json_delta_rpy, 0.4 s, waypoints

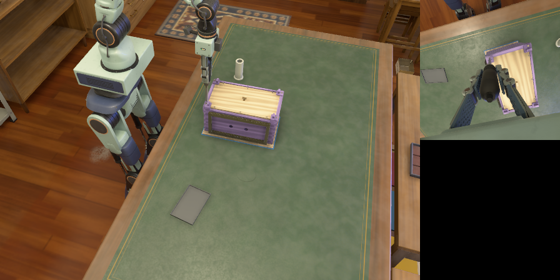R 389 19 1081, -2 0 -100, -2 100 0, 30. Base. Camera 738 -1001 2000, -20 60 -77, 95 31 -1

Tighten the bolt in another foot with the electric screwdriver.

{"arm": {"position": {"x": -2.7, "y": -1.1, "z": -5.1}, "rotation": {"roll": -0.3, "pitch": -0.1, "yaw": 0.0}, "grip": 0.00}, "base": {"forward": 0.0, "left": -0.1, "turn_left": 0.0}}
